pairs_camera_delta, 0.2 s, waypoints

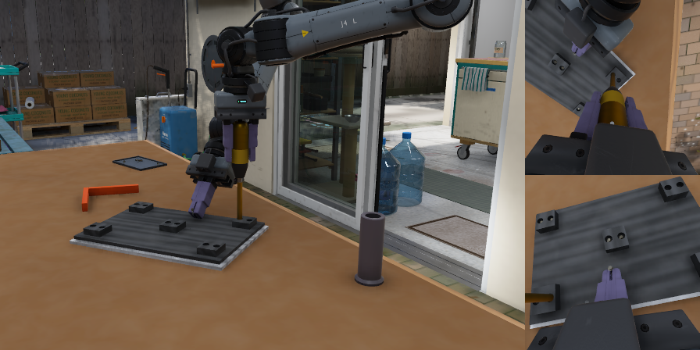R -137 74 1147, -29 86 -43, -91 -11 40, 2. L -44 -40 1081, -1 97 26, 98 -4 19, 35. Base. Camera 400, 1 -97 -26

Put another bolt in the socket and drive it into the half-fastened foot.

R: position x=+0 y=+2 z=+2 rotation rx=+0.2 ry=+0.1 rz=+0.0 grip=-1 | L: position x=+0 y=-5 z=-1 rotation rx=+0.4 ry=-0.1 rz=-0.2 grip=-10 | base forward=+0 left=+0 turn_left=+0.0
